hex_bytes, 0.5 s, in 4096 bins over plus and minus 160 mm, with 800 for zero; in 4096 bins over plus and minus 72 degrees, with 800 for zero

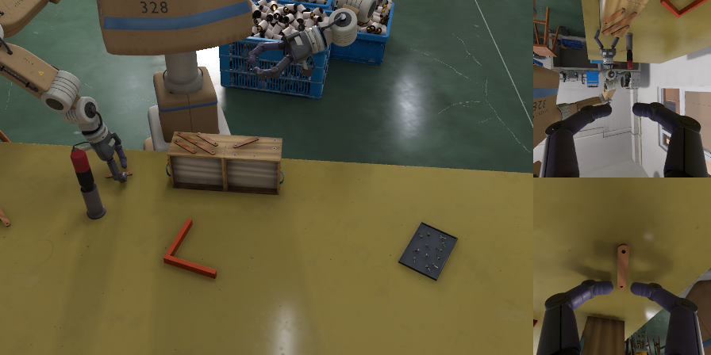R -375 1013 1048, 30 95 6, -18 0 98, 22, tips 0 -20 129, 0 19 129. L -29 682 1067, -92 31 -25, 27 0 -96, 26, tips 0 22 130, 0 -21 131. Base. Camera 1781, 1 70 71, 100 -1 0

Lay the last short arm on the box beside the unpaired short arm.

825808863800800800D958007F981080080F81B800800800800800800CB2800800800800800800800800800
